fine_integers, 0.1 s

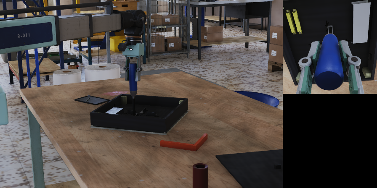R 680 291 191, -9 -9 -99, -67 74 -1, 31. Base. Camera 16 -1396 583, 37 90 -25, 92 -39 -2
67959,29060,19051,10920,-28150,820,3106,0,0,0

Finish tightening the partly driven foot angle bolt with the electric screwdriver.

67959,29061,19267,10913,-28168,820,2152,0,-1,0
